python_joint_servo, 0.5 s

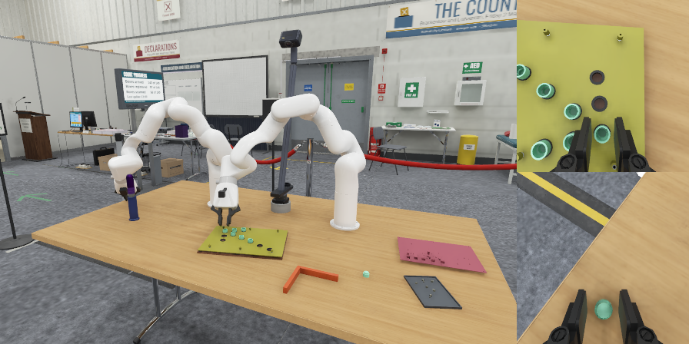R joints -27 30 -33 122 -34 37 117, 235 -800 35, -48 -32 -82, -57 82 1, 34. L joints 99 30 -36 119 -29 38 110, 368 -96 65, 53 20 -82, 35 -94 0, 24. Camera 1371 569 547, -87 -44 -23, -45 89 -1
right.servo_j([-0.479, 0.526, -0.568, 2.134, -0.587, 0.637, 2.044])
right.gripper.move(0.034)
left.servo_j([1.729, 0.519, -0.637, 2.071, -0.510, 0.671, 1.921])
left.gripper.move(0.024)

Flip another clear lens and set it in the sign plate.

right.servo_j([-0.482, 0.536, -0.568, 2.133, -0.588, 0.625, 2.047])
right.gripper.move(0.010)
left.servo_j([1.729, 0.517, -0.638, 2.069, -0.510, 0.676, 1.919])
